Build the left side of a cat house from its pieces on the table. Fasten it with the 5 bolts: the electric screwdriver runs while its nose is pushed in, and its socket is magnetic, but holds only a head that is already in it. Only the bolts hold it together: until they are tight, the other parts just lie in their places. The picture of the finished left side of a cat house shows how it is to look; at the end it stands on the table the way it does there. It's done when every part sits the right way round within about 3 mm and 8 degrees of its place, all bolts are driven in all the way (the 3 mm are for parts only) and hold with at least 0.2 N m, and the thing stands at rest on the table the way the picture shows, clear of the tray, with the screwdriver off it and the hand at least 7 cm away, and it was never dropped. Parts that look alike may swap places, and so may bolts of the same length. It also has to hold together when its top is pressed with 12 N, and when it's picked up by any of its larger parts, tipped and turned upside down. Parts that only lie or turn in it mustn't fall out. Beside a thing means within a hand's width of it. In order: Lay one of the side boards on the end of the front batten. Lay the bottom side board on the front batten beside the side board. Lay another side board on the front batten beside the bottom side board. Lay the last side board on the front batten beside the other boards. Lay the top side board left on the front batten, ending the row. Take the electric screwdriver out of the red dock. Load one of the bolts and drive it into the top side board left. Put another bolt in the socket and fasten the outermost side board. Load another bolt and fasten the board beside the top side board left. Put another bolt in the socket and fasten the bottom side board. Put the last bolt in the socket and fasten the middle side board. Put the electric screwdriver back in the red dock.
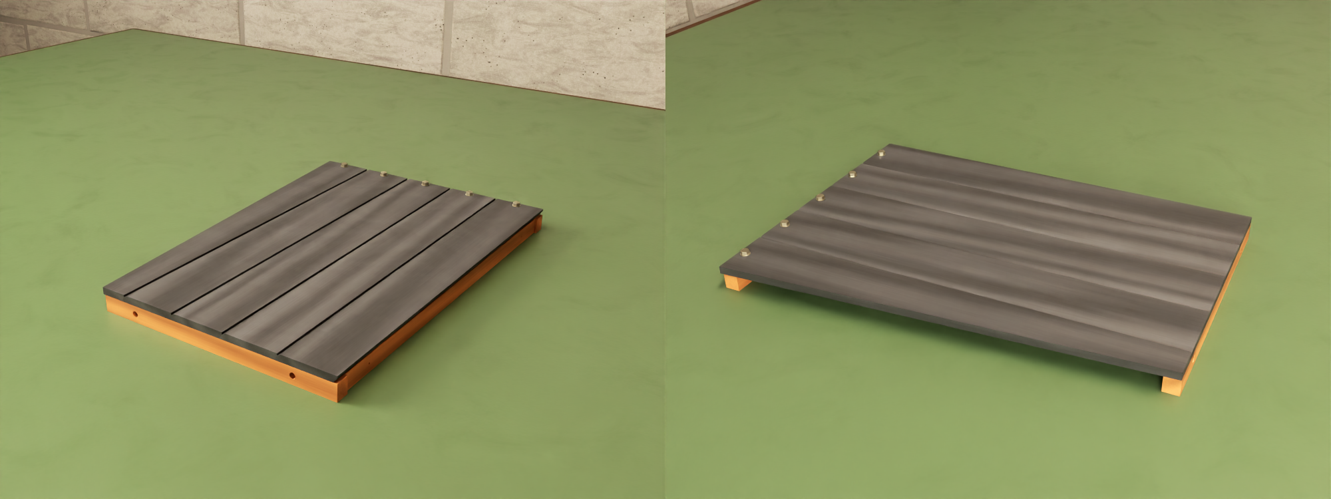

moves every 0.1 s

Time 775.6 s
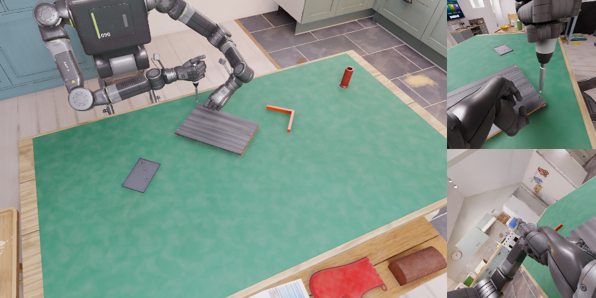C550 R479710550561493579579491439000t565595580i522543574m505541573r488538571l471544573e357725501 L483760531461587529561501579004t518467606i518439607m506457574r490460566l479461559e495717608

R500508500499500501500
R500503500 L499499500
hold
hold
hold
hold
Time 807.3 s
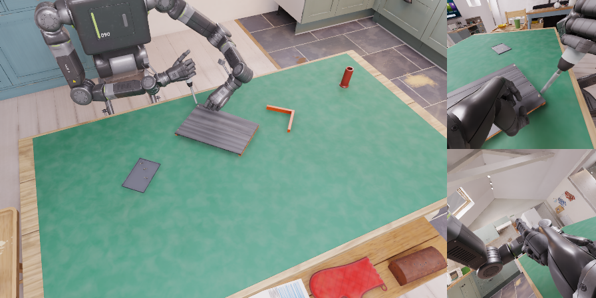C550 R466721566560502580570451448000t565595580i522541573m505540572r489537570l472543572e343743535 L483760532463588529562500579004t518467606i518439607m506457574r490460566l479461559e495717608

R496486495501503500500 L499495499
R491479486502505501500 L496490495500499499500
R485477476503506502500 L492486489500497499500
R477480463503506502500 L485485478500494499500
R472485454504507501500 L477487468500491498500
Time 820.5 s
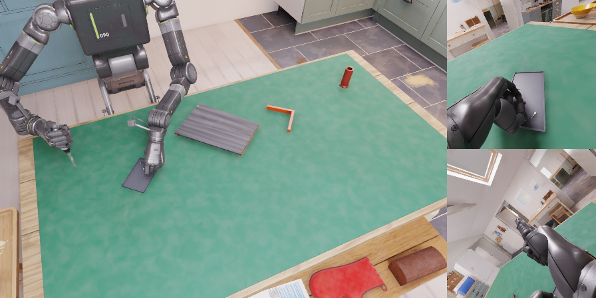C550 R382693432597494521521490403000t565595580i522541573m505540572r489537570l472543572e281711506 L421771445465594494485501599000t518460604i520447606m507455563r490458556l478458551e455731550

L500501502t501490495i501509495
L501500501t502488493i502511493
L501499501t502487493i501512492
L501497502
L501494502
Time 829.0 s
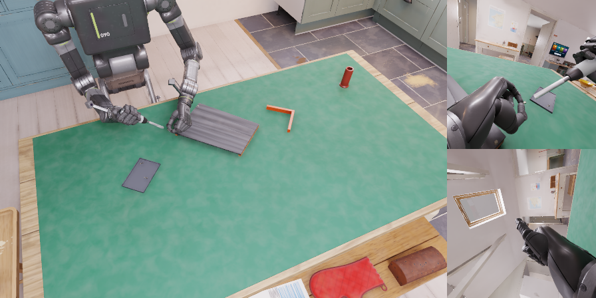C550 R419700470567427509519505402000t565595580i522541573m505540572r489537570l472543572e339745553 L443752480439552440445526579000t518459605i519447607m507455563r490458556l478458551e457740608

L491494497489487495500
L494495497495493498500
hold
L500499498
hold
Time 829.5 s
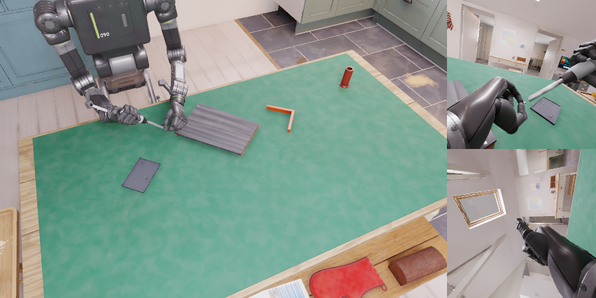C550 R419700470567427509519505402000t565595580i522541573m505540572r489537570l472543572e339745553 L441750479450548428437536568000t518459605i519447607m507455563r490458556l478458551e442743609

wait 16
Li503512492
hold
hold
hold
hold
hold
hold
hold
hold
hold
L499499500
L498496500
L497494499
L497494499
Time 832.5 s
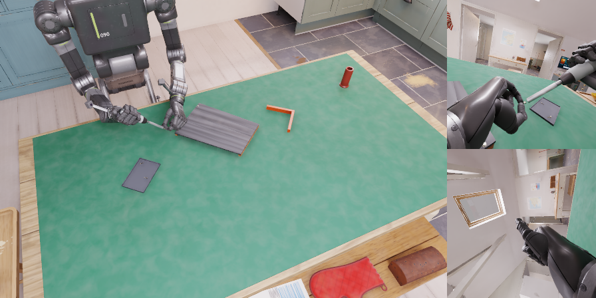C550 R419700470567427509519505402000t565595580i522541573m505540572r489537570l472543572e339745553 L440749479449548428437536568000t518459605i519447607m507455563r490458556l478458551e441743609

L497496499
L497497499500501500500
L497498499
hold
hold
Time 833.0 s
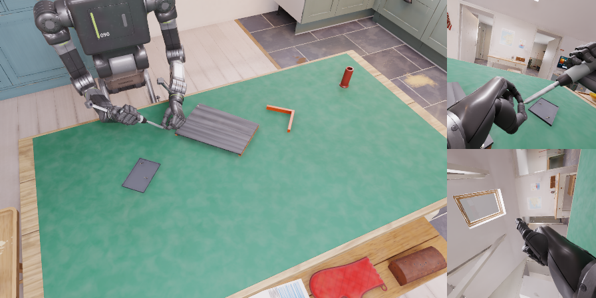C550 R419700470568427509519505402000t565595580i522541573m505540572r489537570l472543572e338745553 L439748479449548429437536569000t518459605i519447607m507455563r490458556l478458551e440743609

hold
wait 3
L501498498
L503498497501499500500
L502499496
L500500496
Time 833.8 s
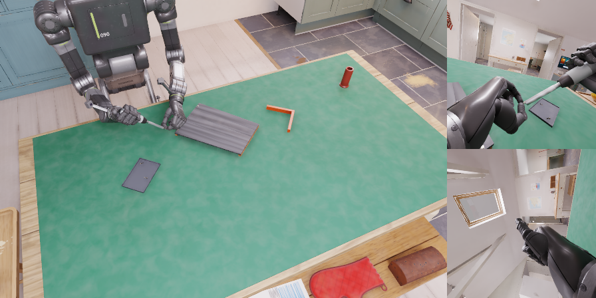C550 R419700470568427509519505402000t565595580i522541573m505540572r489537570l472543572e338745553 L440748479449548428437536569000t518459605i519447607m507455563r490458556l478458551e439743608

L498501497
L498501498
L498501500
L498501500
L498501501
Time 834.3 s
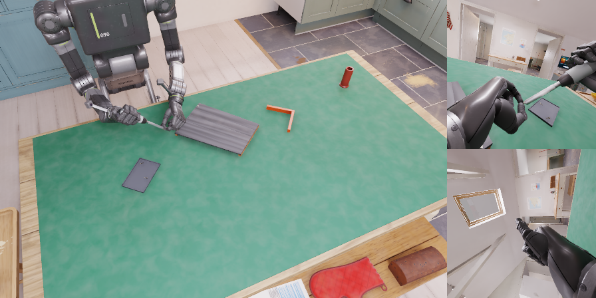C550 R419700470568427509519505402000t565595580i522541573m505540572r489537570l472543572e338745553 L440748478449548428437536569000t518459605i519447607m507455563r490458556l478458551e439743608

L498500501
L499498502
L500497502
L501498501
L502498500
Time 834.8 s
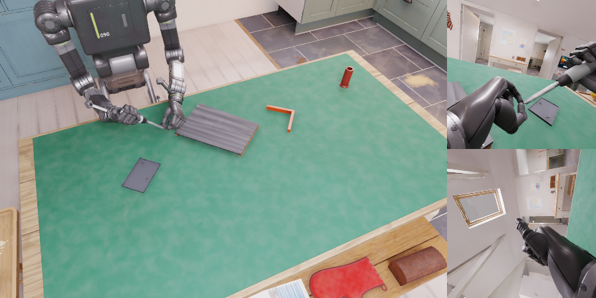C550 R419700470568427509519505402000t565595580i522541573m505540572r489537570l472543572e338745553 L439748479449548428437536569000t518459605i519447607m507455563r490458556l478458551e439743609

L502498499
L502498498
L501499497
L501499497
L499500498
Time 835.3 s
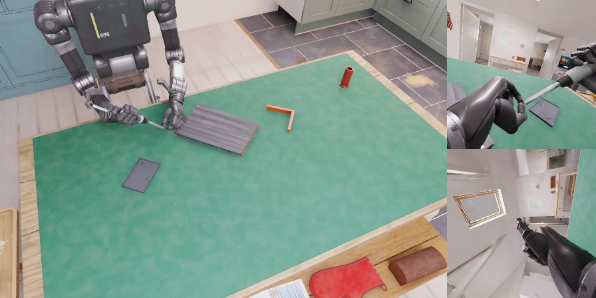C550 R419700470567426509519505402000t565595580i522541573m505540572r489537570l472543572e339745553 L440748479449548429437536569000t518459605i519447607m507455563r490458556l478458551e439743608

L497500499
L497501499503504501500
L498500499507507503500
L501499498509509504500e535498493
L501499498509510504500
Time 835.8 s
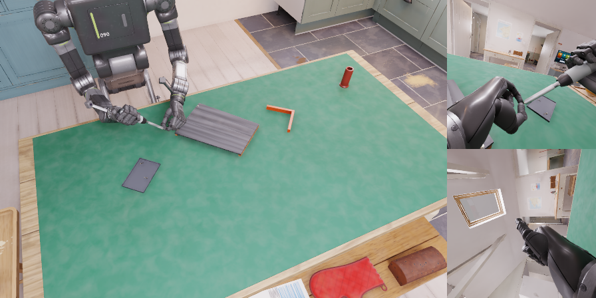C550 R419700470568427509519505402000t565595580i522541573m505540572r489537570l472543572e338745553 L439748479443551436441528576000t518459605i519447607m507455563r490458556l478458551e446743606

L501499498509510503500
L500499498509510504500
L500499499509510504500
L500499499509510504500
hold
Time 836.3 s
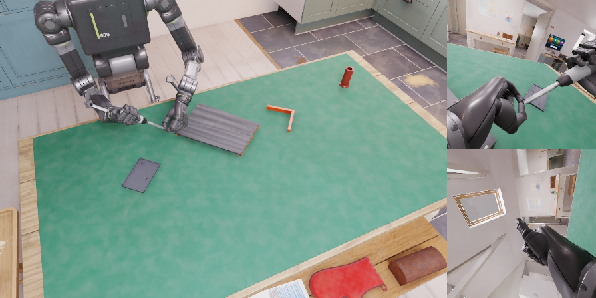C550 R419700470568427509519505402000t565595580i522541573m505540572r489537570l472543572e338745553 L439748479430556456454512588000t518459605i519447607m507455563r490458556l478458551e464739600

hold
L499500500501501500500
hold
hold
hold
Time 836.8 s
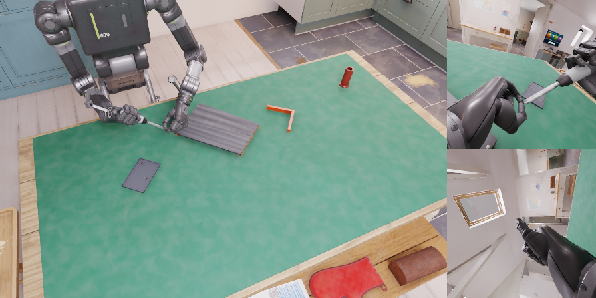C550 R419700470568427509519505402000t565595580i522541573m505540572r489537570l472543572e338745553 L439749479428556459457510590000t518459605i519447607m507455563r490458556l478458551e466739599

hold
L499499499
L499499499502503501500
L499498499506507503500t503487491
L500499499508509503500
L500500499509510504500
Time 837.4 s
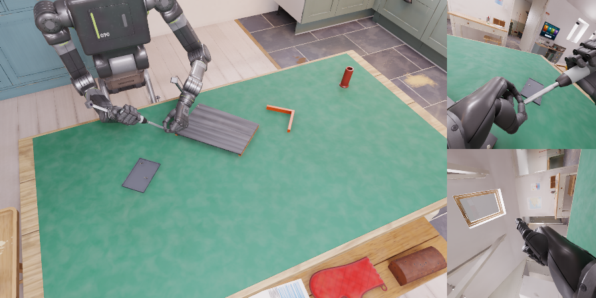C550 R419700470568427509519505402000t565595580i522541573m505540572r489537570l472543572e338745553 L438748479423556470465502594000t518459605i519447607m507455563r490458556l478458551e471737596

L499500499509510504500
L499499499509510504500
L500499499509510503500
R500499500500500499500 L499499499509510503500
L499499499506507502500
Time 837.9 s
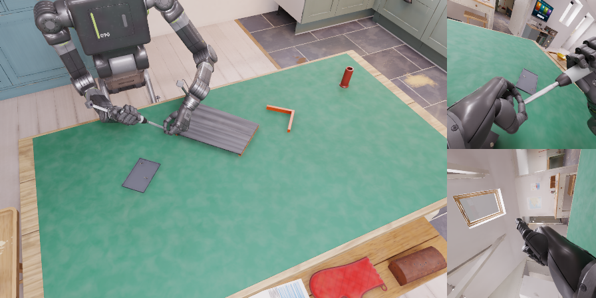C550 R419700470567427509519505402000t565595580i522541573m505540572r489537570l472543572e338745553 L438749480416554492482485597000t519459605i519447607m507455563r490458556l478458551e479732587

L499499499503503501500
hold
R499499500
hold
Lt501487491
hold
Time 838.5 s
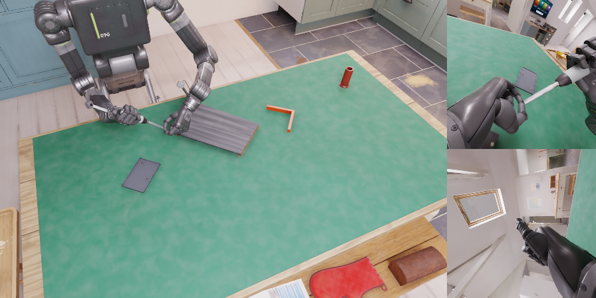C550 R419700470567427509519505402000t565595580i522541573m505540572r489537570l472543572e338745553 L438749480416554494483484597000t519459605i519447607m507455563r490458556l478458551e479732586

hold
L500500500
L500501501
hold
hold
L500500500
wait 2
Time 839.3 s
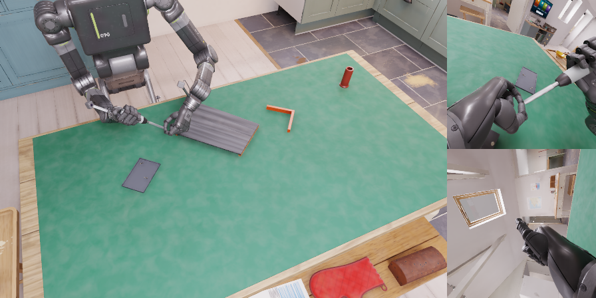C550 R420700470567426509519505402000t565595580i522541573m505540572r489537570l472543572e339745553 L438749480416554494483484597000t519459605i519447607m507455563r490458556l478458551e479732586

hold
Li502512493
hold
hold
hold
hold
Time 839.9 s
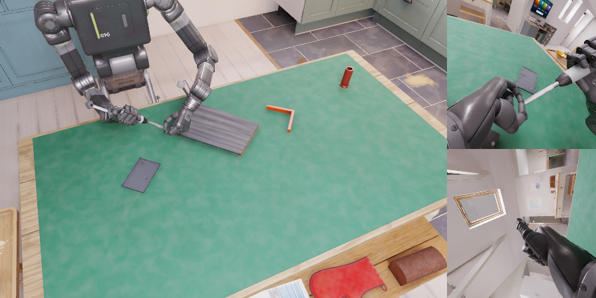C550 R419700470567426509519506402000t565595580i522541573m505540572r489537570l472543572e339745553 L438749480416554494483484597000t519459605i520447607m507455563r490458556l478458551e479732586

hold
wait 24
Li501511493
hold
hold
hold
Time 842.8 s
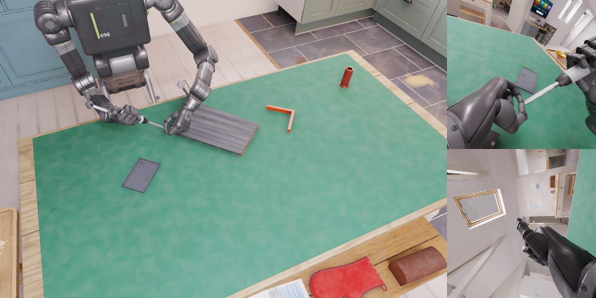C550 R419700470567426509519505402000t565595580i522541573m505540572r489537570l472543572e339745553 L438749480416554494483484597000t519459605i520447607m507455563r490458556l478458551e479732586

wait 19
Lt501486490
hold
Lt500493496i500506497
Lt500501500i500501500
Li500499500
Lt500502500i500498500
